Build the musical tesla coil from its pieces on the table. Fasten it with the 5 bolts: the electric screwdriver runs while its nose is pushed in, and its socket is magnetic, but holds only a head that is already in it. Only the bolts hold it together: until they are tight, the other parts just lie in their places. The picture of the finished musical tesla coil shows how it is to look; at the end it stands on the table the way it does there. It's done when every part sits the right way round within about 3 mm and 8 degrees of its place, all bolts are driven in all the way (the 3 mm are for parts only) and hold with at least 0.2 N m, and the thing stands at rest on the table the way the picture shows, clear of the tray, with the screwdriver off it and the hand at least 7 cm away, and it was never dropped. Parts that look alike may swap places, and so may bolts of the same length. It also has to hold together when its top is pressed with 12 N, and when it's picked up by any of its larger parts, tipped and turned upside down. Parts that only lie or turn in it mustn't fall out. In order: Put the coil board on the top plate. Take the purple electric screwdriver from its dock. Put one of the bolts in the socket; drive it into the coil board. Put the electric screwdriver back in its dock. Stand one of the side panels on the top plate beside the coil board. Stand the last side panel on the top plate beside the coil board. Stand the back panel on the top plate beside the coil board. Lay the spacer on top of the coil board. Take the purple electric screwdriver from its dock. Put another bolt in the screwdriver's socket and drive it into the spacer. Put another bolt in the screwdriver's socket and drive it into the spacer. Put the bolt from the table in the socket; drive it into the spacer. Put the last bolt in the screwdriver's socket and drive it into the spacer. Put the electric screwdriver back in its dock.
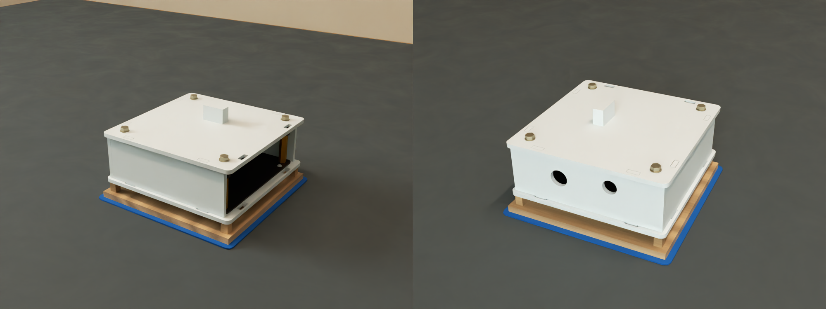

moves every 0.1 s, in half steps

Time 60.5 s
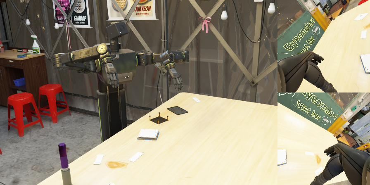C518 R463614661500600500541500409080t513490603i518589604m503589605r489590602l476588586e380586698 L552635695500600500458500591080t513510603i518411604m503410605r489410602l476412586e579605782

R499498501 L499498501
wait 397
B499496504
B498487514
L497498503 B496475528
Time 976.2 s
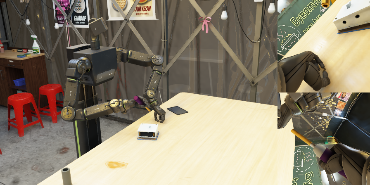C518 R510659682583533456554433551000t511540600i517540604m503537601r490538602l477540591e387668684 L530706723500600500426500567003t515472590i515449591m505463561r491466554l482467549e533617797

L499500501m500500497l501500498
Lt500498500i500502500m500500497r500500498l500500498
L499502501r500500498l500500498
Li500502500m500500497r500500498l500500498
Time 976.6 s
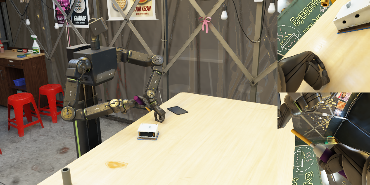C518 R510659682583533456554433551000t511540600i517540604m503537601r490538602l477540591e387668684 L530706723500600500426500567000t515470589i516452590m505463557r491467552l482467547e533617797

L499502501t499502502i499497502m500500502r500500502l500500502
hold
Lt499503502i499496503
Li499496503m500500502r500500502
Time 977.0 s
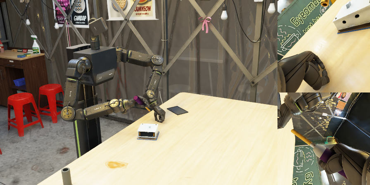C518 R510659682583533456554433551000t511540600i517540604m503537601r490538602l477540591e387668684 L530706723500600500426501567000t515470590i515452590m506463559r492467553l482467548e533618797

Li499496503m500500502l500500502
Lt500503502
Lt500501502i499498503m500500503
Lt500499500i500500501m500500502
L499502501t501496499i501503499m500500499r500499498l500500498
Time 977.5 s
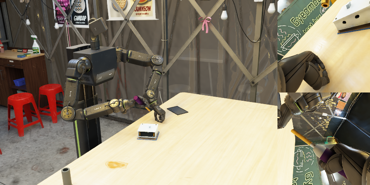C518 R510659682583533456554433551000t511540600i517540604m503537601r490538602l477540591e387668684 L530706723500600500426501567000t514471590i515452591m506464562r492467555l482467550e533617797

Lt501495498m500500497r500500497l501500498
hold
Li500502499m500500497r500500498l501500498
Li500502500m500500497r500500498l500500498
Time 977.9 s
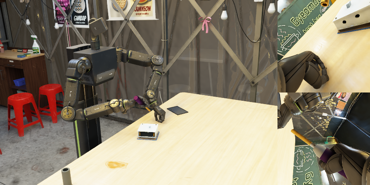C518 R510659682583533456554433551000t511540600i517540604m503537601r490538602l477540591e387668684 L530706723500600500426500567000t515466589i516454590m506463558r492466552l483467547e533618797

Lr500500498
Lm500500497r500500498l500500498
Lr500499499l500499499
Lt500500501i500500501m500500499
Lm500500501
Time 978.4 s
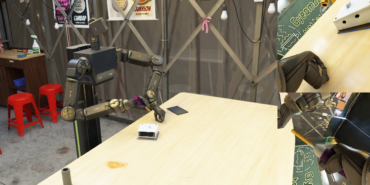C518 R510659682583533456554433551000t511540600i517540604m503537601r490538602l477540591e387668684 L530706723500600500426501567000t515467589i516454590m506463555r492466550l482467545e533618797

Lt500498500i500502500
Lt500498499m500499500r500499499
Lt500497499i500503499l500499499
Lm500499499
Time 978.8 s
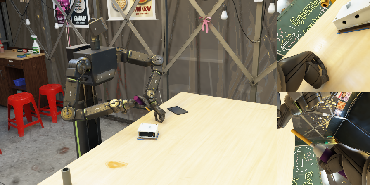C518 R510659682583533456554433551000t511540600i517540604m503537601r490538602l477540591e387668684 L530706723500600500426501567000t515466589i516454590m506463556r492465549l482466545e533617797

Lm500500499r500499499
Ll500500499
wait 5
L500500503
L500496503
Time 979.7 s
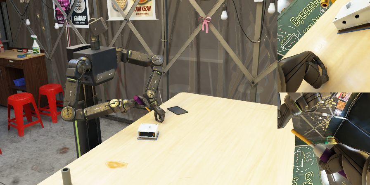C518 R510659682583533456554433551000t511540600i517540604m503537601r490538602l477540591e387668684 L530706723500600500426500567000t515466590i516454590m506463555r492464548l482466544e533617797

L500488503
L499476501
L499470501
L499470501
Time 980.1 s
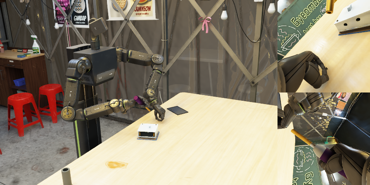C518 R510659682583533456554433551000t511540600i517540604m503537601r490538602l477540591e387668684 L530703723500600500426500567000t515466590i516455591m506463555r492464548l482466544e533616798

L499478501
hold
hold
hold
Ri498476485
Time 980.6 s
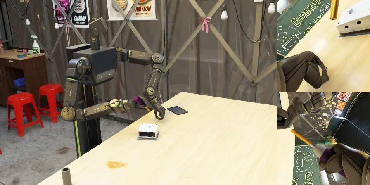C518 R510659682583533456554433551000t511540600i517540604m503537601r490538602l477540591e387668684 L530701723500600500426500567000t515466590i516455591m506463555r492464548l482466544e533614799

L499498501
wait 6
L499498501496500501500
L497496500493498504500
L496492501487498509500
L496488501480496516500
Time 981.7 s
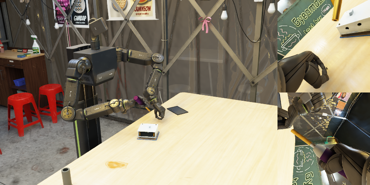C518 R510659682583533456554433551000t511540600i517540604m503537601r490538602l477540591e387668684 L530700723498600497426501567000t515466590i516455591m506463555r492464548l482466544e534615800

L494486500472496520500i501503499e501508545
L494486500467494526500
L493484498464494529500
L490484498462494530500t500497498
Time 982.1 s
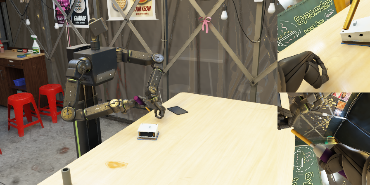C518 R510659682583533456554433551000t511540600i517540604m503537601r490538602l477540591e387668684 L529698722486597481424502565000t515466590i516455591m506463555r492464548l482466544e534617808

L490482498464494529500
L490484498462494527500
L493486498462494527500
L493486498462492527500
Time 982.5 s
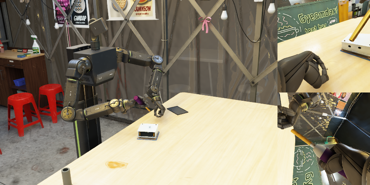C518 R510659682583533456554433551000t511540600i517540604m503537601r490538602l477540591e387668684 L527696721472588461421502562000t515466590i517455591m506463555r492464548l482466544e532622817

L493486498464492529500
L492486497462492530500t500497499
L492486497464494529500
L493488498465494527500i500503498
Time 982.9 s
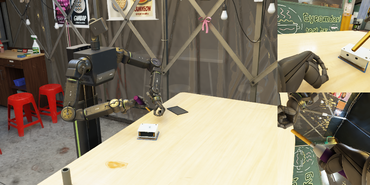C518 R510659682583533456554433552000t511540600i517540604m503537601r490538602l477540591e387668684 L526694720462575446419501558000t515466590i517455591m506463555r492464548l482466544e528629825

L494490500472496520500
L496492501478496515500
Rl501501500 L496494501
hold
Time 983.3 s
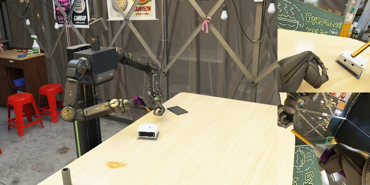C518 R510659682583533456554433552000t511540600i517540604m503537601r490538602l477540591e387668684 L525692719455561435417500556000t515466590i516455591m506463555r492464548l482466544e523635829

hold
hold
Rt507527483 L497498500499500501500
Rl500501500
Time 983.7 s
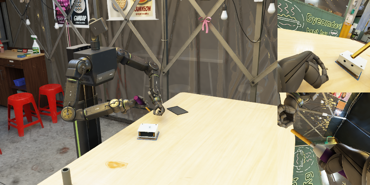C518 R510659682583533456554433551000t511540600i517540604m503537601r490538602l478541591e387668684 L525691719455560434417500556000t515466590i516455591m506463555r492464548l482466544e523636830

hold
hold
L499500501
Lt501497499
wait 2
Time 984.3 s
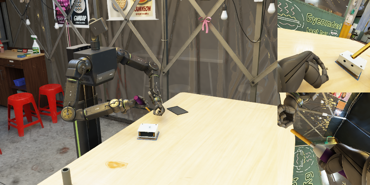C518 R510659682583533456554433551000t511540600i517540604m503537601r490538602l477542591e387668684 L525692719455560434417500556000t515466590i516455591m506463555r492464548l482466544e523636830

hold
hold
Rl499500500
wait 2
Rl501500500
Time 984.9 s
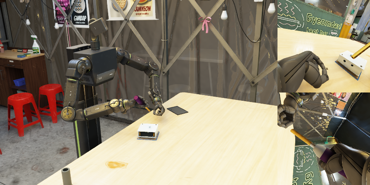C518 R510659682583533456554433551000t511540600i517540604m503537601r490538602l476542591e387668684 L525692719455560434417500556000t515466590i516455591m506463555r492464548l482466544e523636830

hold
R500500503501502501500
R501506507503504503500 L497496500
R507514516505508506500
R513522523505512509500 L497494503
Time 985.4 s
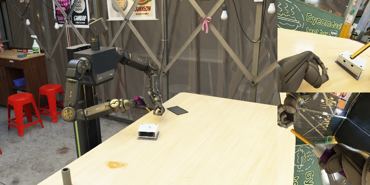C518 R511660683582535455555433550000t511540600i517540604m503537601r490538602l477542591e388669685 L525691719455560434417500556000t515466590i516455591m506463555r492464548l482466544e523636830

R517530527508516512500 L497494503
R522534532509518513500 L497494503
R522536532511520515500 L498494504
R522534532509518513500 L498494504
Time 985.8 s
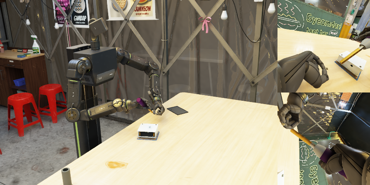C518 R514665687576542449564435541000t511540600i517540604m503537601r490538602l477542591e392673694 L525691719455560434417500556000t515466590i516455591m506463555r492464548l482466544e523636830

R517530527508516512500l499500500
R511522523505512509500
R505512514505508506500 L497496500
Rl501500500
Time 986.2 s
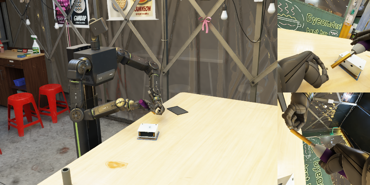C518 R516670690569547446570437534000t511540600i517540604m503537601r490538602l476542591e396676702 L525690720455560434417500556000t515465590i516455591m506463555r492464548l482466544e523635830

hold
L499496501
hold
L499498501
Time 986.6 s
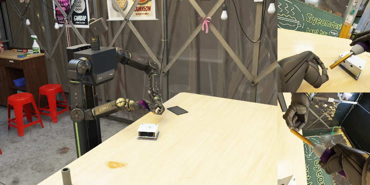C518 R517670691569548446570437533000t511540600i517540604m503537601r490538602l477542591e396676702 L525690720455560434417500556000t515465590i516455591m506463555r492464548l482466544e523635831

L497500500
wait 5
L497498500
L496498498
L493498496
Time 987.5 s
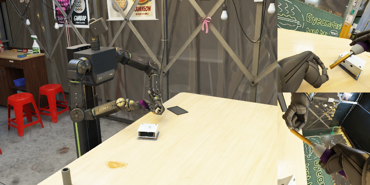C518 R517670691569548446570437533000t511540600i517540604m503537601r490538602l477542591e396676702 L525690720455560434417500556000t515465590i516455591m506463555r492464548l482466544e523635830

L492498497e502500493
L492500497
Rl499500500
hold
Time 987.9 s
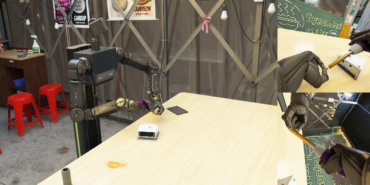C518 R517670691569548446570437533000t511540600i517540604m503537601r490538602l476542591e396676702 L524690719455560434417500556000t515465590i516455591m506463555r492464548l482466544e523635830

hold
Rl501500500 L497498500
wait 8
L497498500i501504498
L496496498
hold
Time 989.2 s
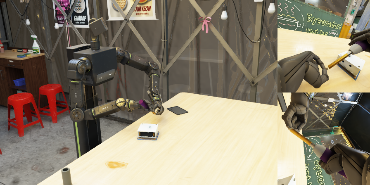C518 R517670691569548446570437533000t511540600i517540604m503537601r490538602l477542591e396676702 L524690719455560434417500556000t515466590i516455591m506463555r492464548l482466544e523635830

L494496497
L494496497
L494494497
hold
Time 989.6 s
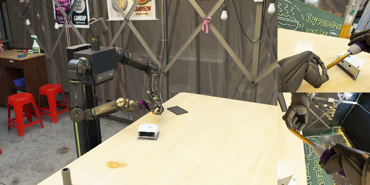C518 R517670691569548446570437533000t511540600i517540604m503537601r490538602l477542591e396676702 L523690719455560434417500556000t515466590i516455591m506463555r492464548l482466544e523635830

L497494497i500504497
L497496497
hold
hold
